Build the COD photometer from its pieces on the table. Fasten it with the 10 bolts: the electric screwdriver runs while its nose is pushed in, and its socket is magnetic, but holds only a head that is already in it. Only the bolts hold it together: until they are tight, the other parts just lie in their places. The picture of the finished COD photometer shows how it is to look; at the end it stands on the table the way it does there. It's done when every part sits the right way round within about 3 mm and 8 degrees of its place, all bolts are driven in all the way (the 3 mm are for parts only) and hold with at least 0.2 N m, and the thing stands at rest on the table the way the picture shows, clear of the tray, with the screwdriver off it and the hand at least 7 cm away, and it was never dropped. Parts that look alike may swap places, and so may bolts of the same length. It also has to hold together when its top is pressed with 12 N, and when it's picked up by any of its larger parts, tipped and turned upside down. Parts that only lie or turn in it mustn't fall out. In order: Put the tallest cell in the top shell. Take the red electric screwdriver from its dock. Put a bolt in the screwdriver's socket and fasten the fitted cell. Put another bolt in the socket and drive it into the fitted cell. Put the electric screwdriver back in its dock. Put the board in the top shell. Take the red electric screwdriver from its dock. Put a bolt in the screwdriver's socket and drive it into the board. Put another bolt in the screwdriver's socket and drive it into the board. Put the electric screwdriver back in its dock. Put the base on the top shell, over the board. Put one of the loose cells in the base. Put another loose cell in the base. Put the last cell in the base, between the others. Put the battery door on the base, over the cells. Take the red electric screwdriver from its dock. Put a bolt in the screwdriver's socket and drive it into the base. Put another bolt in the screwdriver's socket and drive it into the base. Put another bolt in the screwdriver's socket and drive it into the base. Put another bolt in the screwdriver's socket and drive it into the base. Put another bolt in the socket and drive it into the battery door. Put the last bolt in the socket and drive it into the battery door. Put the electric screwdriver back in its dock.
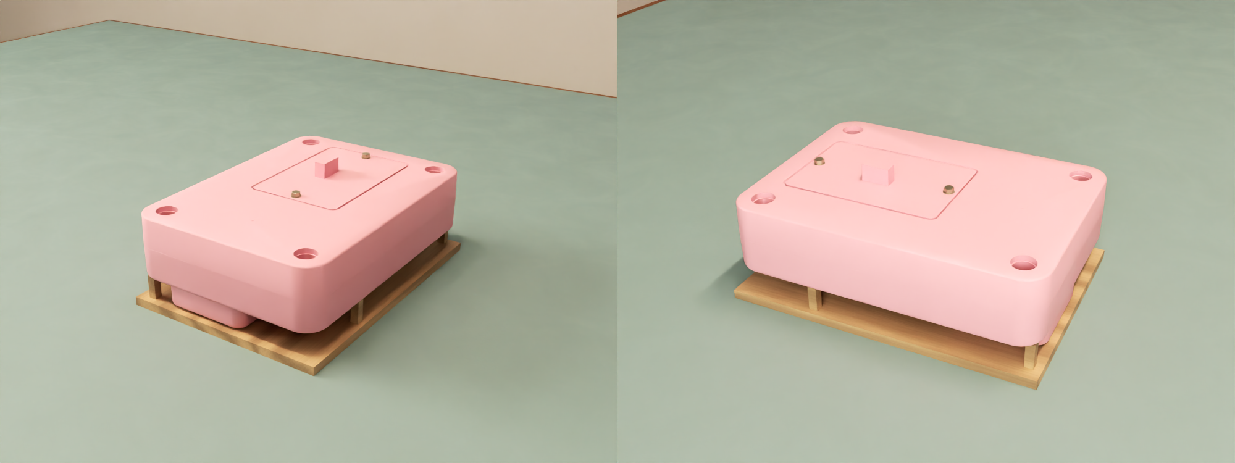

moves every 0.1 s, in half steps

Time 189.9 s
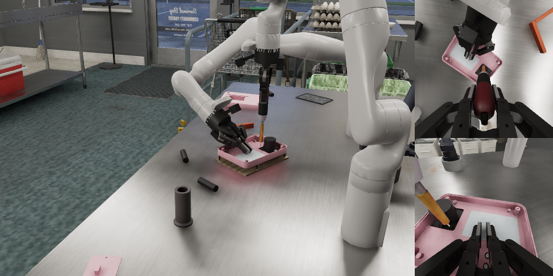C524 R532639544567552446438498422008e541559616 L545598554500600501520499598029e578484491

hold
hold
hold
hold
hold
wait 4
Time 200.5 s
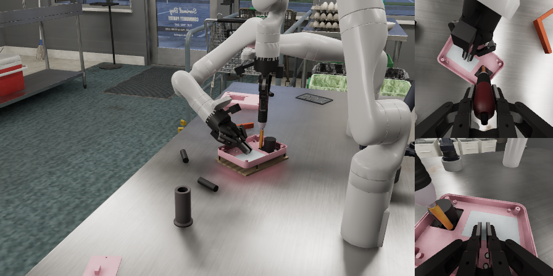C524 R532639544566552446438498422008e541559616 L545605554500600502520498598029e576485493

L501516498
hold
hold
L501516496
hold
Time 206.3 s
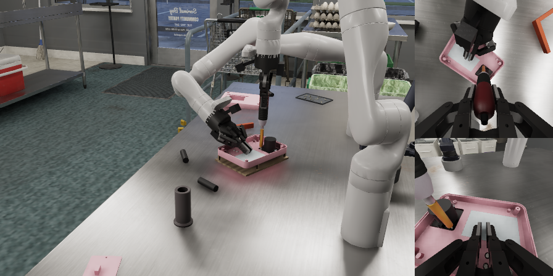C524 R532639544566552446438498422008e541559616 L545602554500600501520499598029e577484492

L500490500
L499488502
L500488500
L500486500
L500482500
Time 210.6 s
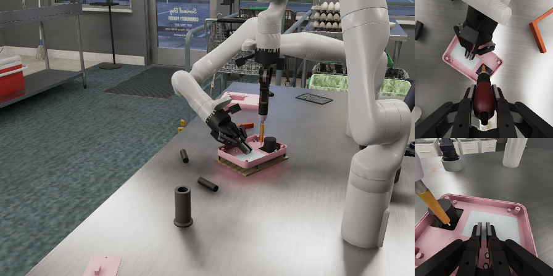C524 R532639544566552446438498422008e541559616 L545598554500600502520499598029e577483490

hold
hold
hold
hold
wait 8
L502504501e506502505
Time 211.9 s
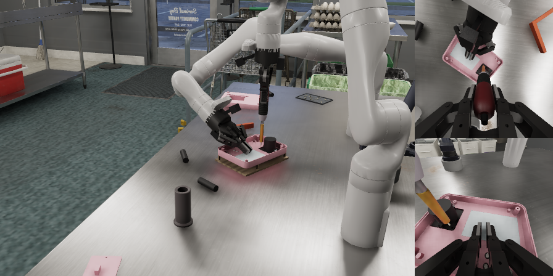C524 R532639544566552446438498422008e541559616 L545598554500600502520499598029e577483490

L500510503
L502514501499500502500
L499510502
hold
hold
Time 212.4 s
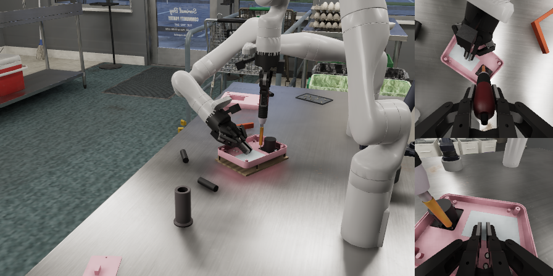C524 R532639544566552446438498422008e541559616 L545601554499600501520499598029e578484492

L500498500
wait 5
L502500501
L503504500
hold
L501504498
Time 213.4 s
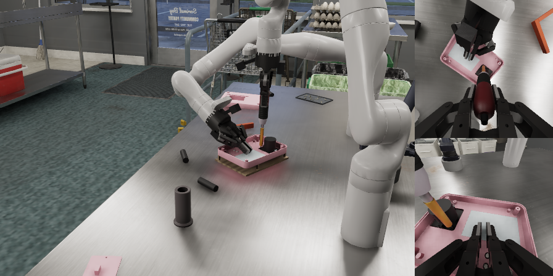C524 R532639544566552446438498422008e541559616 L545602554499600501520499598029e578484492

L500502500
hold
L498502499
L498502499
L498502499
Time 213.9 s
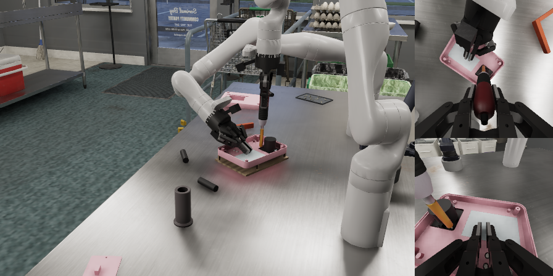C524 R532639544566552446438498422008e541559616 L545602554499600501520499598029e578484492

L500502500
hold
hold
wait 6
L500500500
L500502500
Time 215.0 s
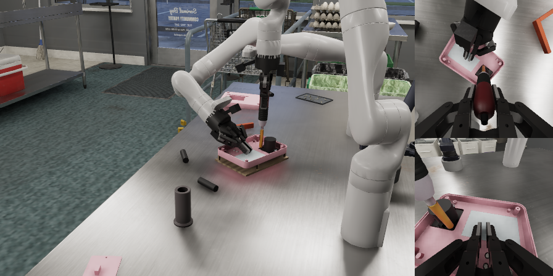C524 R532639544566552446438498422008e541559616 L545603554499600501520499598029e578484493

L500504500
L498506499
hold
L500504500
L501506498
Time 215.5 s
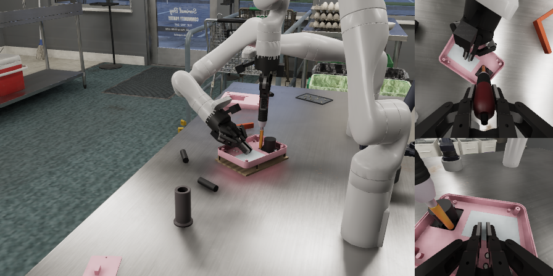C524 R532639544566552446438498422008e541559616 L545604554499600501520499598029e578485493

hold
L501510498
L500510500
L500512500
L500512500
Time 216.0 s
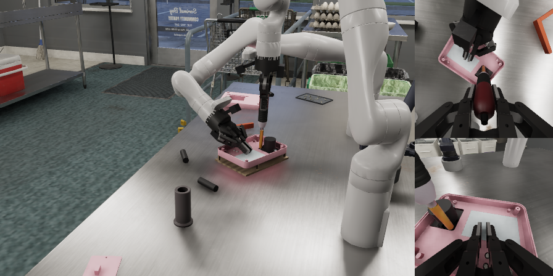C524 R532639544566552446438498422008e541559616 L545604554499600501520499598029e578485493

L500514497
hold
hold
hold
L500512497
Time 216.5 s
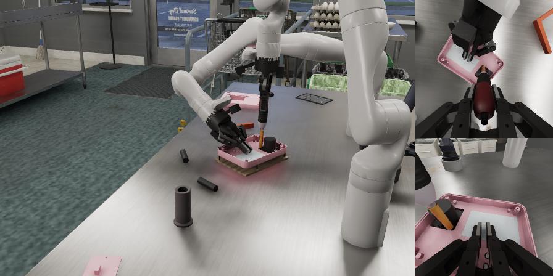C524 R532639544566552446438498422008e541559616 L545605554499600502520498598029e578485493

hold
hold
hold
hold
L500514497
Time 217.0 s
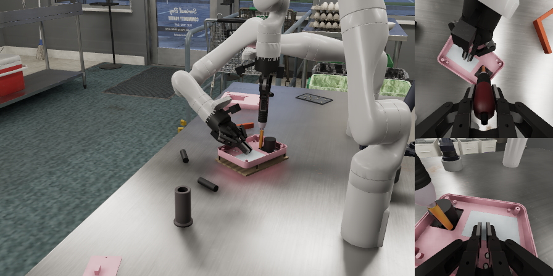C524 R532639544566552446438498422008e541559616 L545605554499600502520498598029e578485493

hold
hold
hold
hold
hold
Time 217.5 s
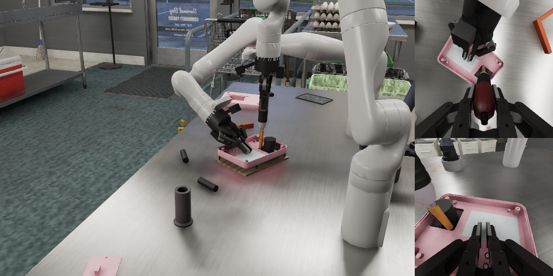C524 R532639544566552446438498422008e541559616 L545605554499600502520498598029e578485493

hold
hold
L500516497
hold
hold
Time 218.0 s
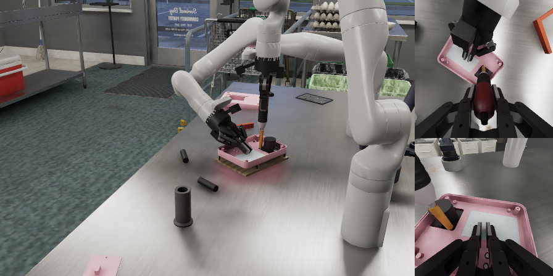C524 R532639544566552446438498422008e541559616 L545605555499600502520499598029e578485493

hold
hold
L500518497
hold
hold
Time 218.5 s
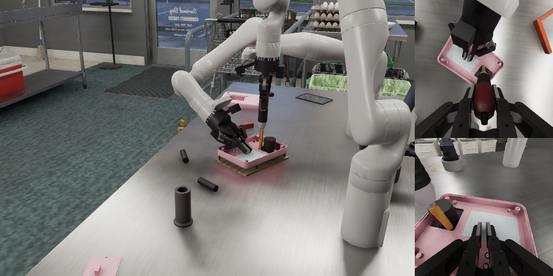C524 R532639544566552446438498422008e541559616 L545605555499600502520499598029e578485493

L501518496
hold
hold
hold
hold
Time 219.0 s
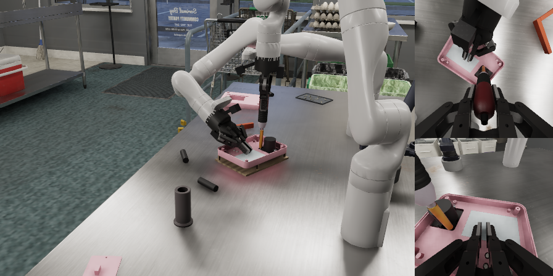C524 R532639544566552446438498422008e541559616 L545605554499600502520498598029e578485493

hold
L500520497
hold
hold
L501520496
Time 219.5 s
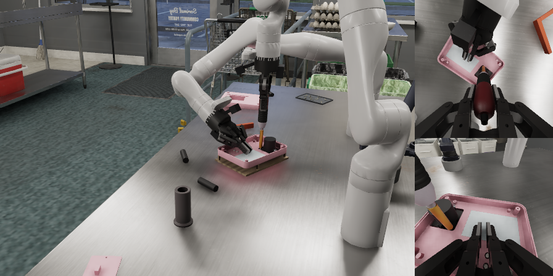C524 R532639544566552446438498422008e541559616 L545605555499600502520498598029e577485493

hold
L501522496
hold
hold
hold
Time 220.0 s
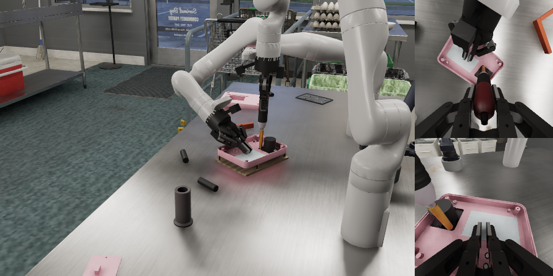C524 R532639544566552446438498422008e541559616 L545605554499600502520498598029e578485493

hold
hold
hold
hold
hold
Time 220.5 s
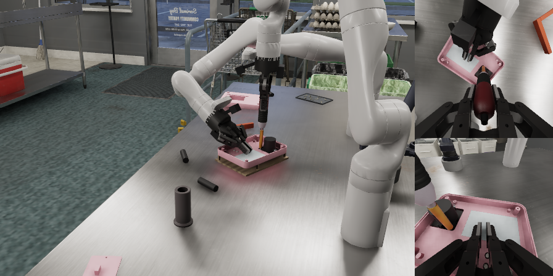C524 R532639544566552446438498422008e541559616 L545605554499600502520498598029e578485493

hold
hold
hold
hold
hold
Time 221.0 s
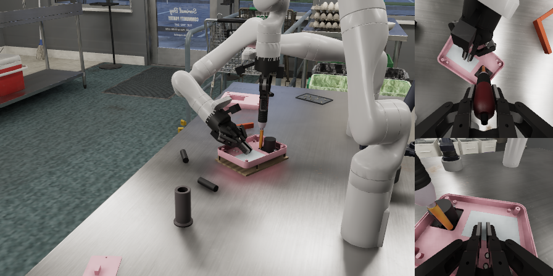C524 R532639544566552446438498422008e541559616 L545605554499600502520498598029e578485493

L501520496
L500516497
L500512497
L500508497
L500506497
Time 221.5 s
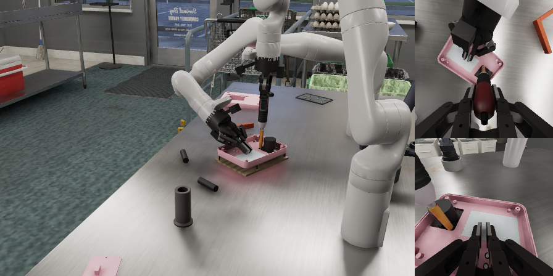C524 R532639544566552446438498422008e541559616 L545604554499600502520498598029e578485493

L500502497
L500502497
L500500497
hold
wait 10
L500502500
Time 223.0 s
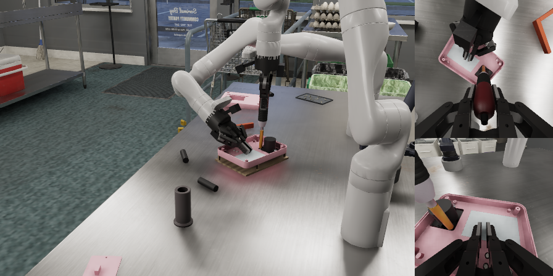C524 R532639544566552446438498422008e541559616 L545604554499600502520499598029e578484493

L500500500
L500498500500500500500
L501496498
L502494501
L500490503
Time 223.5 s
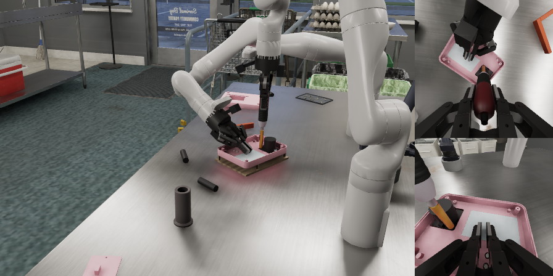C524 R532639544566552446438498422008e541559616 L545603554499600501520499598029e578484493

L500488503
L500488500
L500490500
L500488500
L500486500
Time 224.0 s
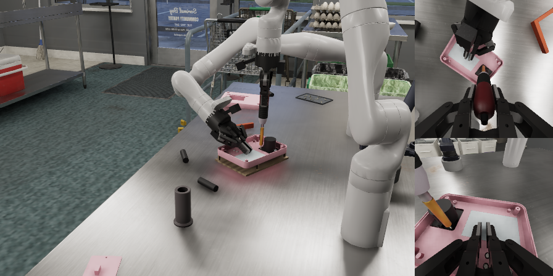C524 R532639544566552446438498422008e541559616 L545601554499600502520499598029e578484492

L500482500
L500484500
hold
hold
hold
hold
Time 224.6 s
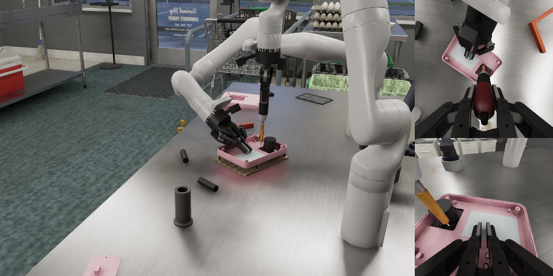C524 R532639544566552446438498422008e541559616 L545598554499600502520499598029e578483490

L500498500
hold
hold
hold
hold
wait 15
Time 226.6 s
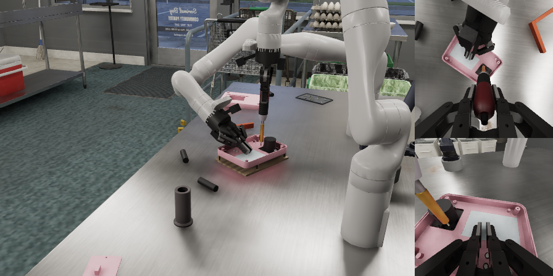C524 R532639544566552446438498422008e541559616 L545598554499600502520499598029e578483490

hold
hold
hold
hold
hold
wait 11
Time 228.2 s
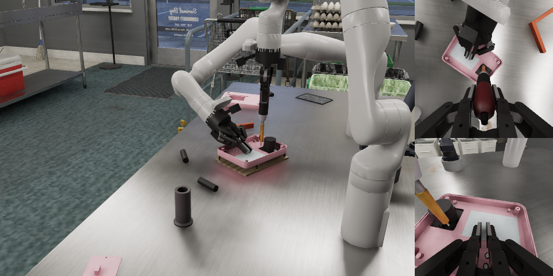C524 R532639544566552446438498422008e541559616 L545598554499600502520499598029e578483490

hold
hold
hold
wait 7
L500502500
L500508500
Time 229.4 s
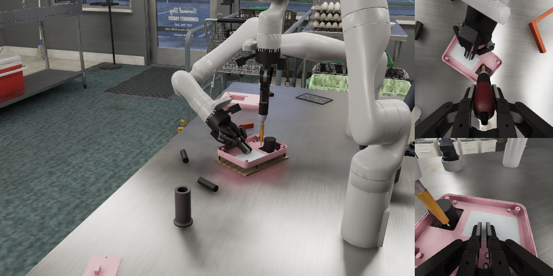C524 R532639544566552446438498422008e541559616 L545598554499600502520499598029e578483491

L501512498
L500512500
L500506500
L500502500
hold
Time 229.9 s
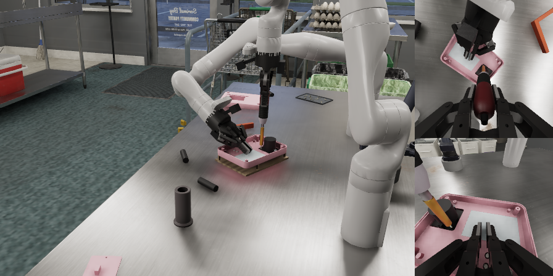C524 R532639544566552446438498422008e541559616 L545601554499600502520499598029e578484492

hold
hold
hold
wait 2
L500500500
L500502500
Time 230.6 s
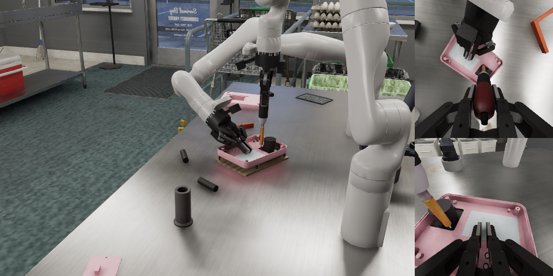C524 R532639544566552446438498422008e541559616 L545601554499600502520499598029e578484492

L498504499
L500504497
L500504500
L500504500
hold
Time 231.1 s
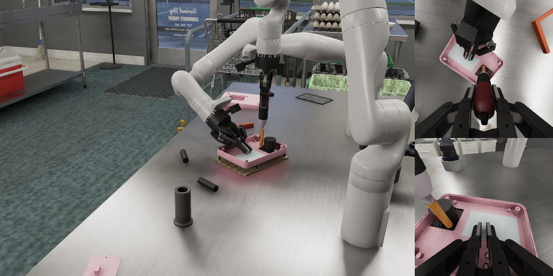C524 R532639544566552446438498422008e541559616 L545602554499600502520499598029e578484492

L500502497
hold
L500502500
hold
hold
